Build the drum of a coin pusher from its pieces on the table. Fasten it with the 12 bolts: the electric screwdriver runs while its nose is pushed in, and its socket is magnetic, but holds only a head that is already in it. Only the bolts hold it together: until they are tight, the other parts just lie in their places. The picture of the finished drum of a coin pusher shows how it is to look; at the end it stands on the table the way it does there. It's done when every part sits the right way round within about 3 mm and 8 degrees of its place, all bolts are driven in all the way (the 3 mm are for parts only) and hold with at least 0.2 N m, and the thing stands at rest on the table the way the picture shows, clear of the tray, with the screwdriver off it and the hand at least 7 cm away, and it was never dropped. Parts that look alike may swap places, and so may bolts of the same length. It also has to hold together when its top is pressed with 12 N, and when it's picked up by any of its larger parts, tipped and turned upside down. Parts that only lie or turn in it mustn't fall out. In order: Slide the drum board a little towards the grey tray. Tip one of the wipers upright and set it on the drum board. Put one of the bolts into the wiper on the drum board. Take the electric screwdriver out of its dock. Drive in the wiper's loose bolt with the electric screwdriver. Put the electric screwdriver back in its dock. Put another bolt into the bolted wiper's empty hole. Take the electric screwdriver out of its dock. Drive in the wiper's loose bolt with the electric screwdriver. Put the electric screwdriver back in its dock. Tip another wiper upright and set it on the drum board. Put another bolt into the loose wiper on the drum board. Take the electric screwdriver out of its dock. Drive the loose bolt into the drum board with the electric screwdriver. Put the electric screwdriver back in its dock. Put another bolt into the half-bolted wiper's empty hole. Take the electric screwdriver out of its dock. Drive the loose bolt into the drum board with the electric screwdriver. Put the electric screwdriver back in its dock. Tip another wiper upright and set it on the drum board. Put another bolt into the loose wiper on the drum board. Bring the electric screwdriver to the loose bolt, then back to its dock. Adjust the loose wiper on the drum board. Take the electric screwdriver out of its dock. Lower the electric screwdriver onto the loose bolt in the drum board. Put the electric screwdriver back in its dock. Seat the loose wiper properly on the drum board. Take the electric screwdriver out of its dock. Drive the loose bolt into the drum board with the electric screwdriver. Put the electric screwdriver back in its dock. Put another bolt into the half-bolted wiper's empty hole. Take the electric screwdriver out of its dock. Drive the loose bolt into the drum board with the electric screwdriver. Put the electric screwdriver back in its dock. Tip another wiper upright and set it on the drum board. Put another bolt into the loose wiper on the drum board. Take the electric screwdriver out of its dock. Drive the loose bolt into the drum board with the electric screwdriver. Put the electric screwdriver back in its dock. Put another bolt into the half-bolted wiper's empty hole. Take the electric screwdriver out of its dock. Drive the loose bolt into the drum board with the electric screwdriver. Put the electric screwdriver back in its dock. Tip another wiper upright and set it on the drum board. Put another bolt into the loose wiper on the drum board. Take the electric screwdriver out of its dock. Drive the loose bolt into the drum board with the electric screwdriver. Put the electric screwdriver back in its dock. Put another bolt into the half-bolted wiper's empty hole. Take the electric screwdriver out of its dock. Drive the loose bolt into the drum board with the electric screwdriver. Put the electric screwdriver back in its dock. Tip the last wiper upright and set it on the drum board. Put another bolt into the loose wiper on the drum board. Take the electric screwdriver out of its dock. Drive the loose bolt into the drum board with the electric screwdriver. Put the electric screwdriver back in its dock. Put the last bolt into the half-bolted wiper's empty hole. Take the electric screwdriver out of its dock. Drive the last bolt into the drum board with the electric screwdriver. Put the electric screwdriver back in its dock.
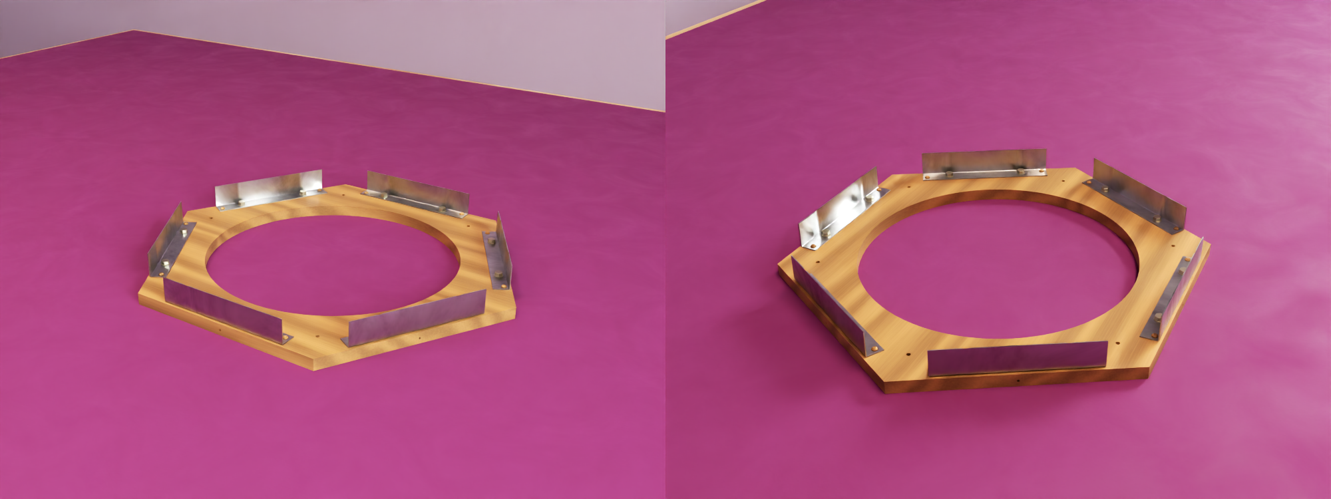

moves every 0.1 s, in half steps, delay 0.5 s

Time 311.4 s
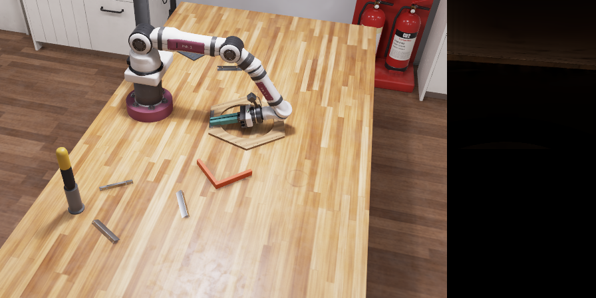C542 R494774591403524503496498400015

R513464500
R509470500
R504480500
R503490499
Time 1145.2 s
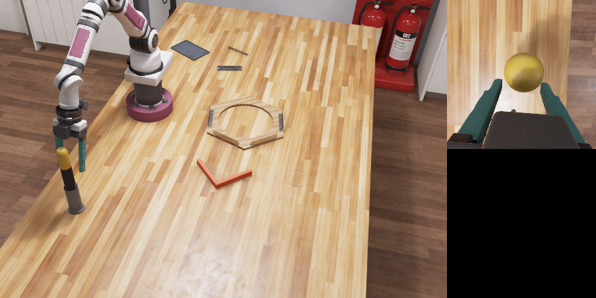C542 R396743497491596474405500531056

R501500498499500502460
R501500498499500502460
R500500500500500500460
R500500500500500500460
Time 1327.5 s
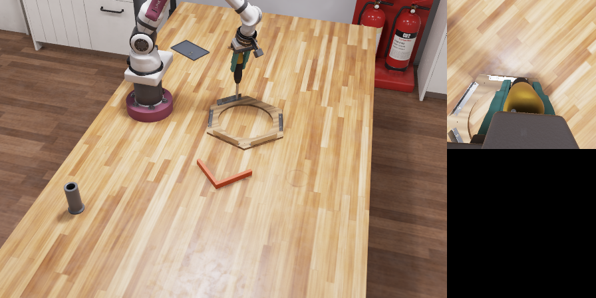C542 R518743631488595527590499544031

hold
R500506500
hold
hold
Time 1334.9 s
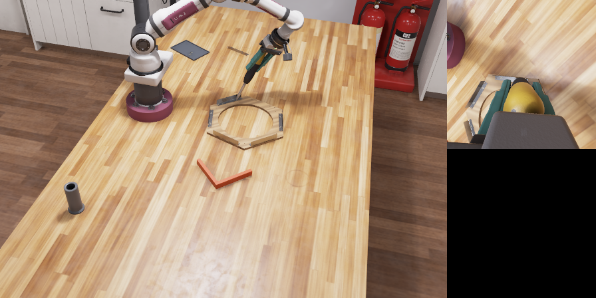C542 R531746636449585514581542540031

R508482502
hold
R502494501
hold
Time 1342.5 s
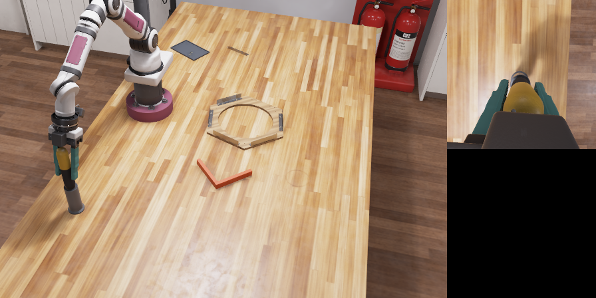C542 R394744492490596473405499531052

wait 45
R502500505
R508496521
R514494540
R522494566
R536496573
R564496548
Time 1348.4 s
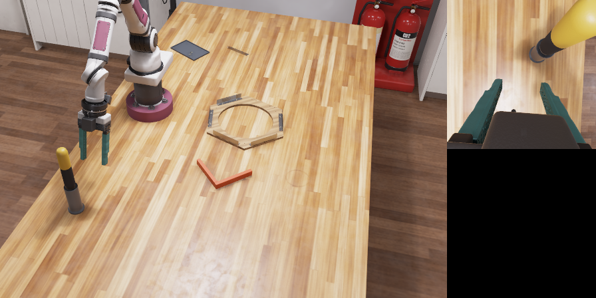C542 R416743507490595472405498530056

R593508566505478494500
R588508571505476494500
R587510574507476494500
R584510575507476494500
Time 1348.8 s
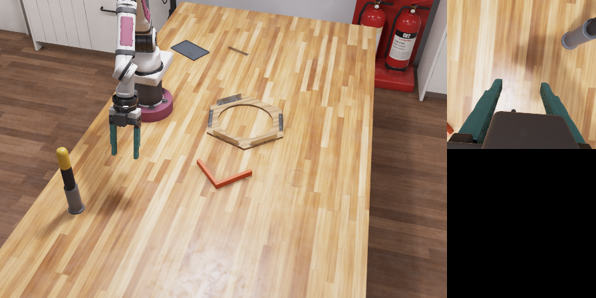C542 R434744514494596473402500522056

R582510579506476496500
R579510581506474496500
R578510583508474497500
R575512584509474495500
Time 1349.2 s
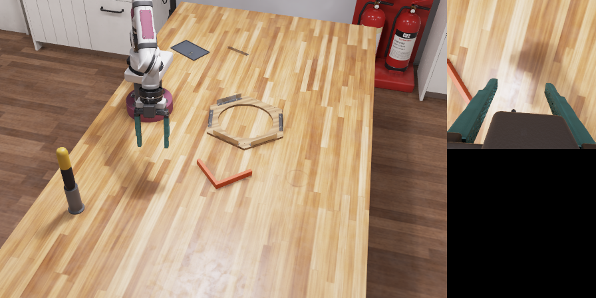C542 R455746529501597475400502504070

R573512588508474497500
R571510589508474497500
R570510591508474497500
R566510591508474497500
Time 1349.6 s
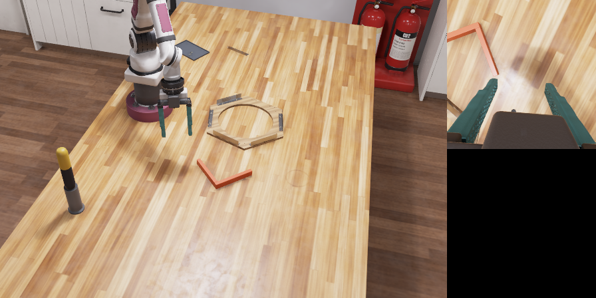C542 R469747543505597478401503490070

R565510593507474499500
R562510593509476500500
R561510595509474500500
R560510597509474500500
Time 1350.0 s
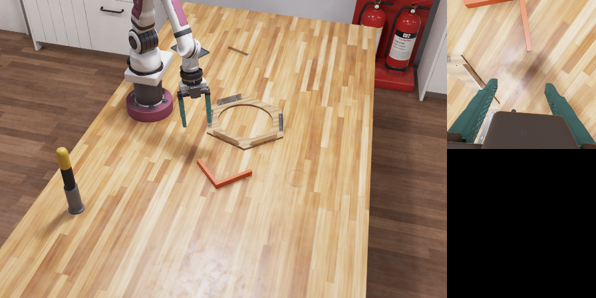C542 R486750562510598483405504470070

R557512600508474502500
R554512601508474502500
R553512603506474501500
R551512604506474501500
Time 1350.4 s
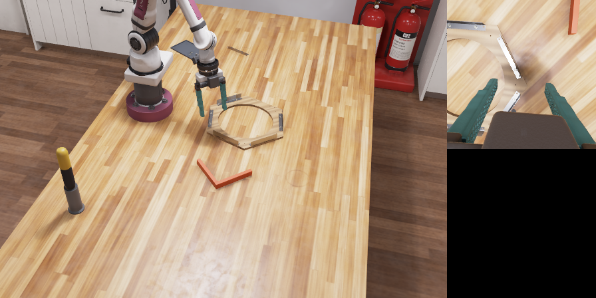C542 R499752580511599488411505455070

R548512605506476501500
R546512604508476502500
R543512605507474503500
R541510606505474503500
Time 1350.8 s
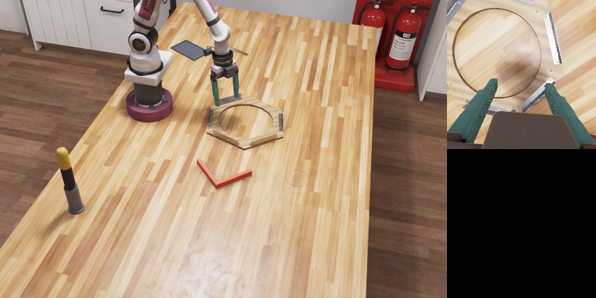C542 R510754600511599493421504439070

R538510607505476503500
R534510607505476503500
R530510609503476504500
R528510609503476504500
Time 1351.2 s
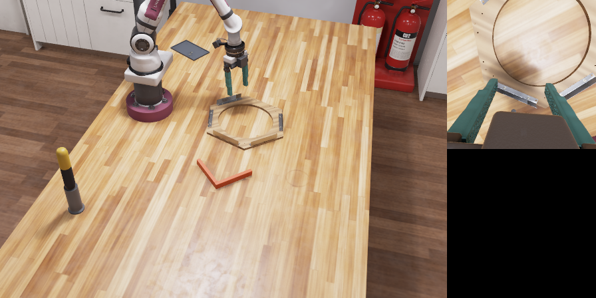C542 R520757621509600497432504427070

R527512610503476504500
R525514611503476504500
R522514612503476504500
R518514612504478502500
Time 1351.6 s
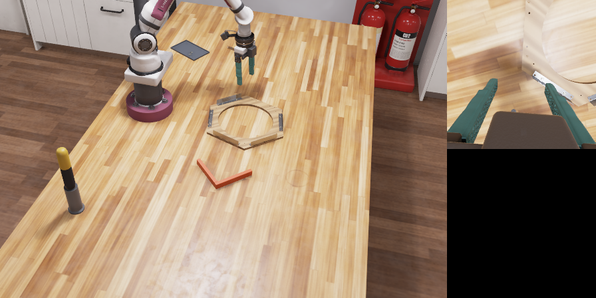C542 R526758639507600499443503418070

R513512612502478501500
R505510611502478501500
R500510613501480503500
R492512611501482503500
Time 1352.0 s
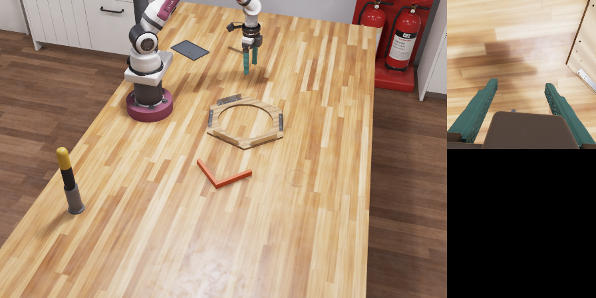C542 R532761664503600499460501409070

R485512610502484501500
R476512611503490499500
R468512604503494499500
R462512590
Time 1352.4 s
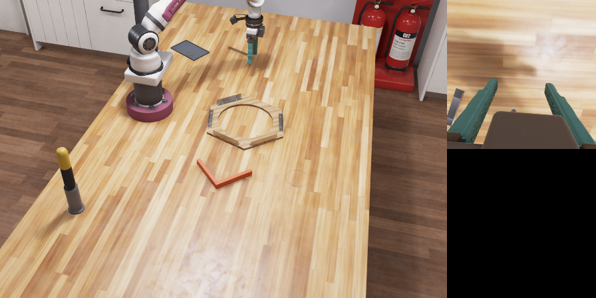C542 R534763686501600499474500403070

R460510570
R467508546
R477506529
R489504515
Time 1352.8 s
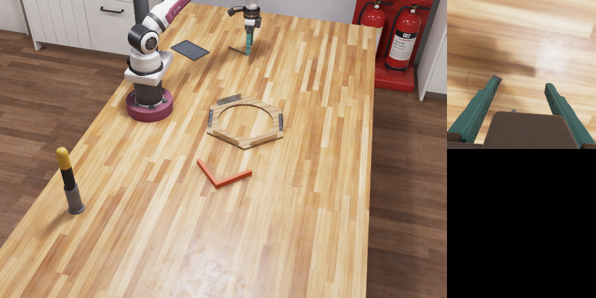C542 R531766709501600498483498402070

hold
hold
hold
hold
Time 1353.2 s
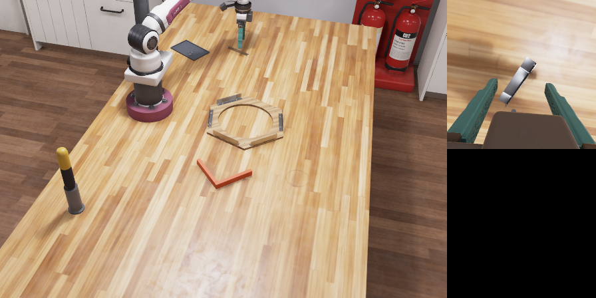C542 R524768721501600499483499401070

hold
hold
hold
hold
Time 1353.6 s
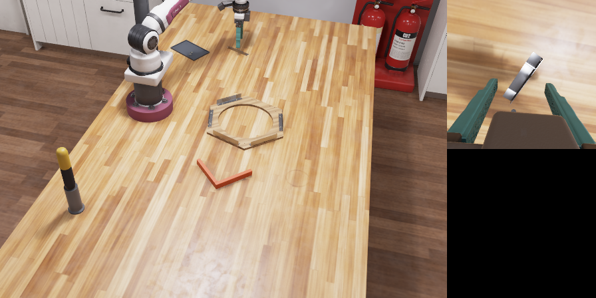C542 R523768722501600500483500401070

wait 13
R499504502500506500460
R499510506500518500460
R498516513500530500460
R499520517500538500472
R499520515500534500500
R501520507500520500500
R501518503502508501500
R502518501
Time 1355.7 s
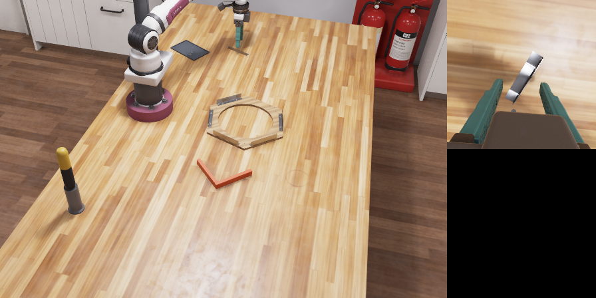C542 R523769723501600499475500403047

R500514500
R500508500
hold
R498504499
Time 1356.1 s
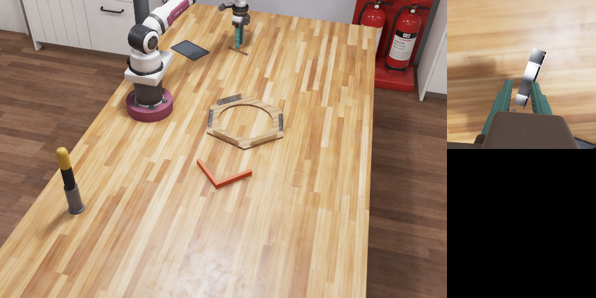C542 R522773725500600499457499410026

hold
R497504496
R495504496
R495504496
R495502496
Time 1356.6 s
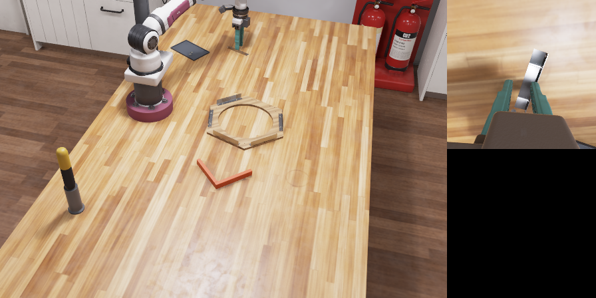C542 R522775725500600500456500410026

R495504496
R495504496
R495506496
R496506494
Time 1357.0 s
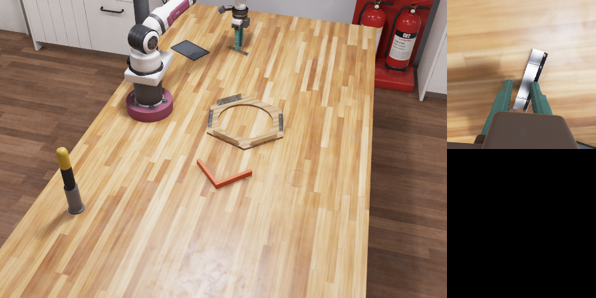C542 R522776724500600500457500410026

R497506496
R499504497
R498498499
R499494497500506500500
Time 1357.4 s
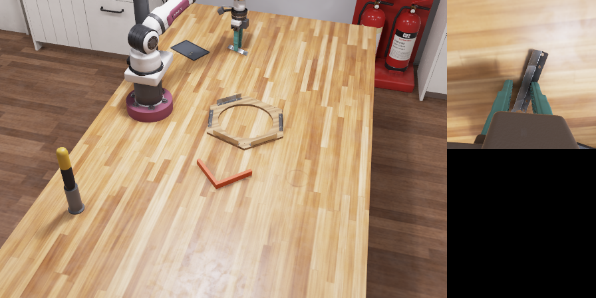C542 R521777724500600500457500410026

R499494493500518500500
R498496490498526499500
R498498490498530499500
R499500493500522500500
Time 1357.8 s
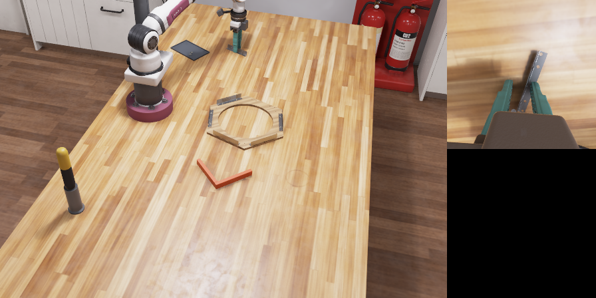C542 R520778723500600500457500410026

R500500496500512500500
hold
hold
hold
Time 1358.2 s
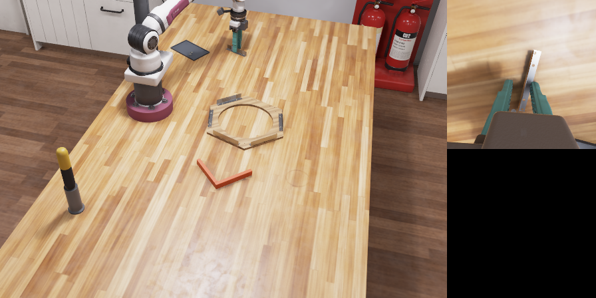C542 R520777722501600499445500416026

hold
hold
hold
hold
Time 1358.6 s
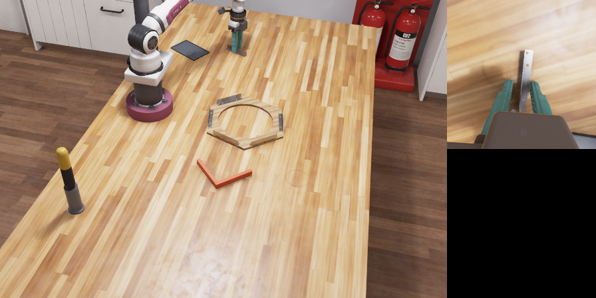C542 R520777721501600499439500421026

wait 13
R500500500500500500474
hold
hold
hold
hold
hold
hold
R500484500
R501466498
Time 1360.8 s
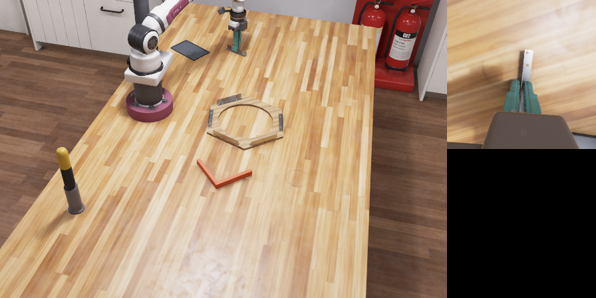C542 R520776721501600499439500421000

R508456473
R517458441
R521468413499498502500
R524480398499496502500
R527488391
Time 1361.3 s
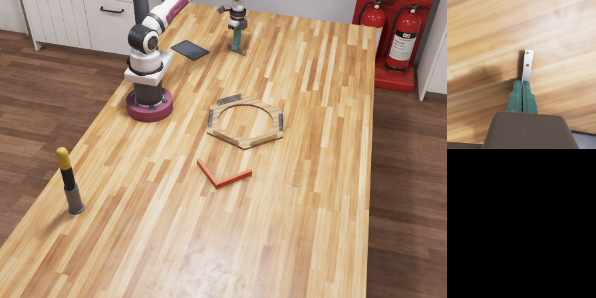C542 R520773721501600499439500421000

R526492388497498501500
R527494387497498501500
R527494387
R526496388498496499500
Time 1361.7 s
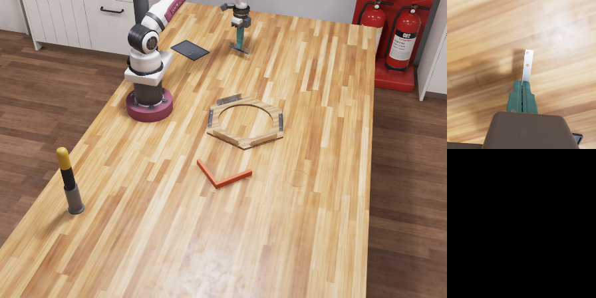C542 R524767705500600500440500420000

R527498387
R527500387
R527500387497498501500
R528502389
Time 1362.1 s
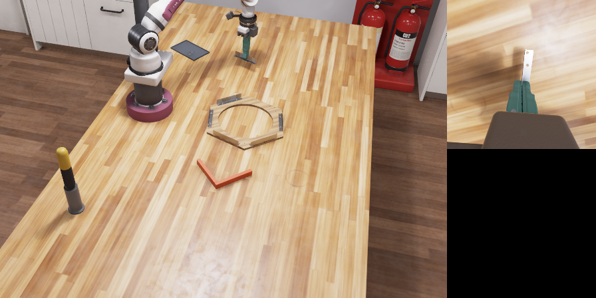C542 R529765683500600501441501419000

R529504388496498500500
R526506388496498500500
R526508388
R524514398498498499500
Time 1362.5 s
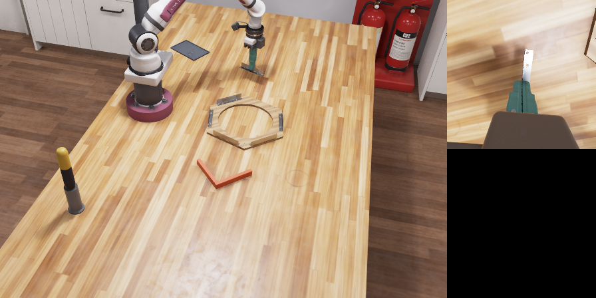C542 R534765663500600501442501418000

R522518415
R514524447
R507528477
R503522495
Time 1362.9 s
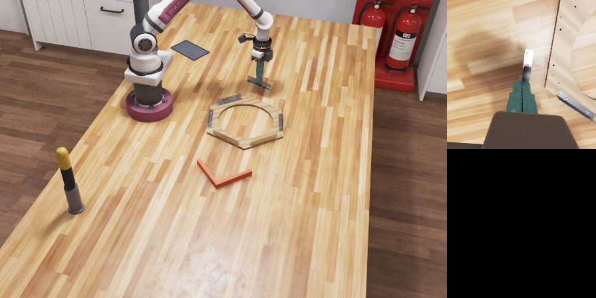C542 R540766637500600500444500417000

R501510498
hold
hold
hold
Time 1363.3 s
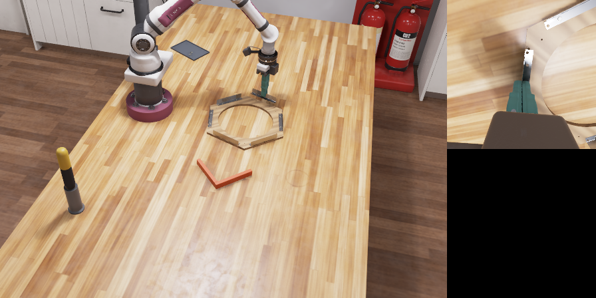C542 R543770626500600500444500417000

hold
hold
hold
hold
hold
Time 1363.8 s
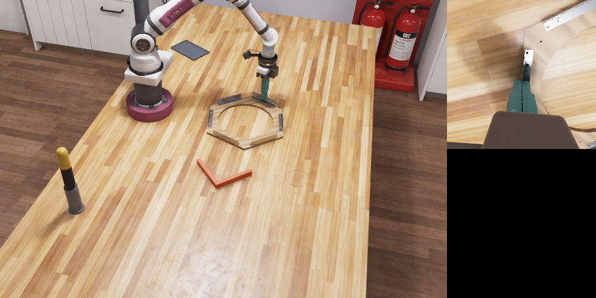C542 R543772625500600499444500417000

hold
hold
hold
hold
hold
R500506500
R501512498
R501510498
R500504500
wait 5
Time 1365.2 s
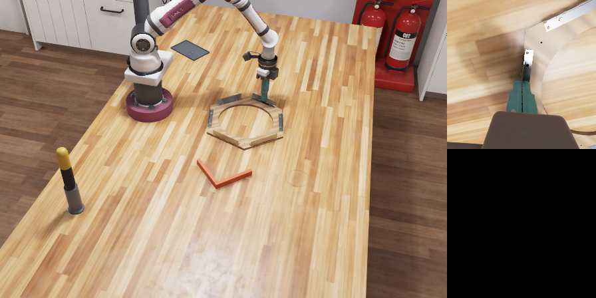C542 R543773625500600499444500417000

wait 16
R500502500
R500506500
R500510500
hold
hold
R500504500
hold
hold
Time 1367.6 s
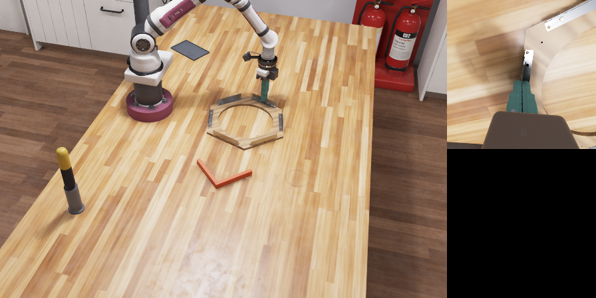C542 R543774625500600499444500417000

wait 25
R500504500500500500514
R500504500500500500512
hold
hold
R500496500
R500484500
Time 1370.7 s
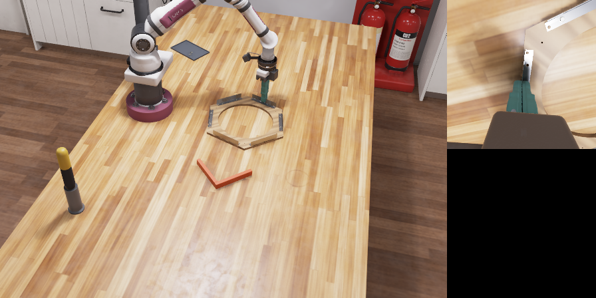C542 R543774625501600499444500417000

R500474500
R500472500
R500476500
R500486500
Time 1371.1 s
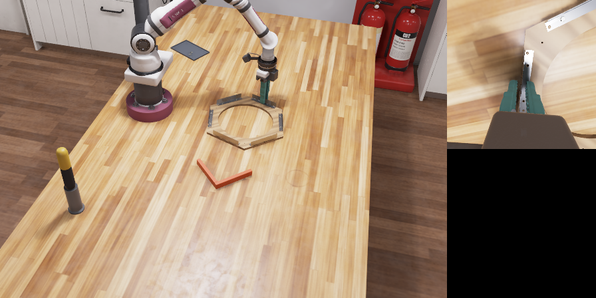C542 R543775625500600499444500417012

hold
hold
hold
hold
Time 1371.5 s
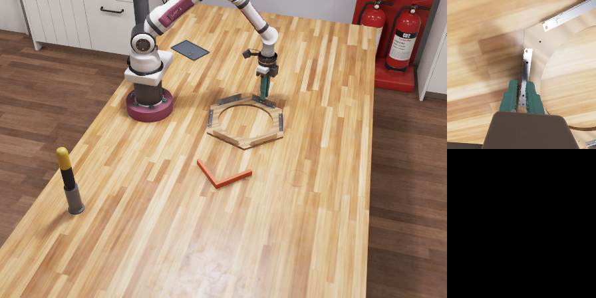C542 R543769625501600499444500417012

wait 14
R499500502
R493496510500498500500
R481492522500496500500
R466490539500478500500
R454494551500454500503
R448498557499436502500
R448498559499428502497
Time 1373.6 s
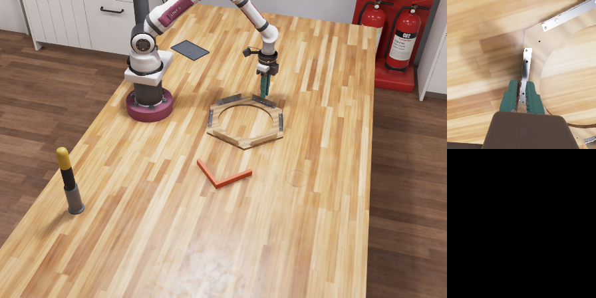C542 R543769625500600499444500417012

R448498557501426503500
R449498556501424503500
R452498555501424503500
R451500557499424502500
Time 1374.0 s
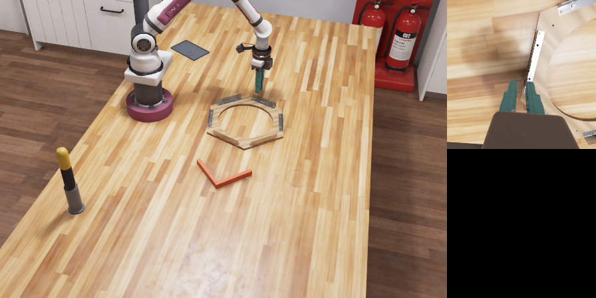C542 R536767634501600499464499407015

R451500557500426500500
R451500557502426501500
R451500557501424503500
R450500558499424502500
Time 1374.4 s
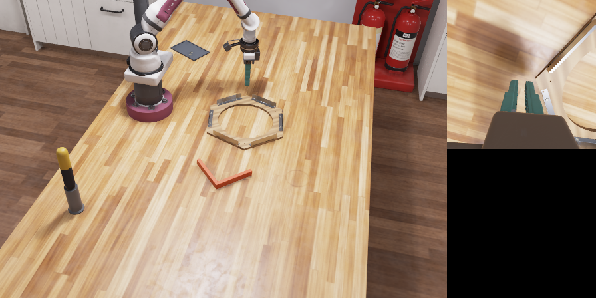C542 R526767646501600498516498401010

R451500557499424502500
R451502557501424503500
R451502557501424503500
R450502558501426503500
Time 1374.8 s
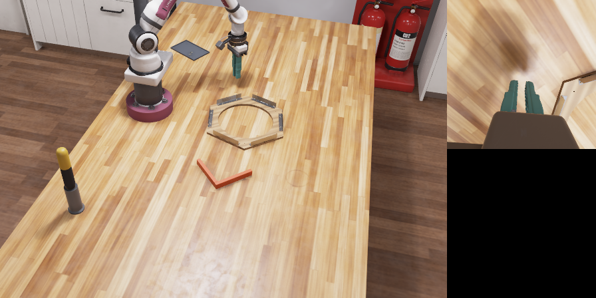C542 R517767656502600498558497419010

R450500558499426502500
R451502557499424502500
R451502557501424503500
R451502557501426503500
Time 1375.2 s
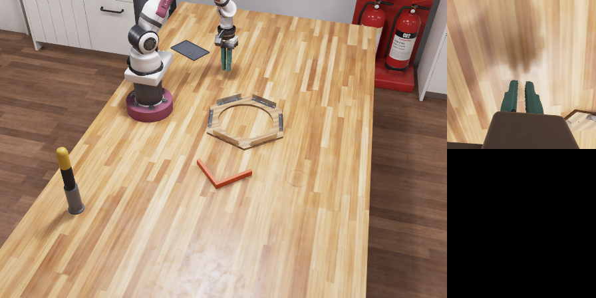C542 R506767669502600498594497466010

R451502557502426501500
R453504557502424501500
R451504557499424502500
R450504558499424502500
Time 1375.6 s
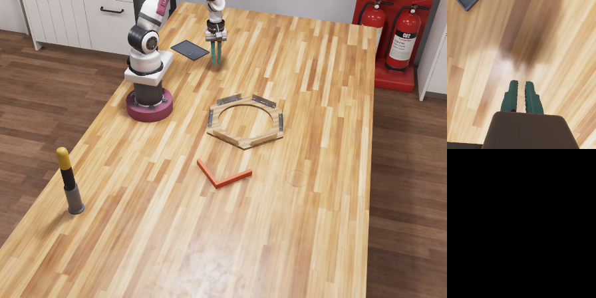C542 R496767681503600498598498519010

R448504559499424502500
R449504560502426501500
R450504558502436501500
R454504556501448503500
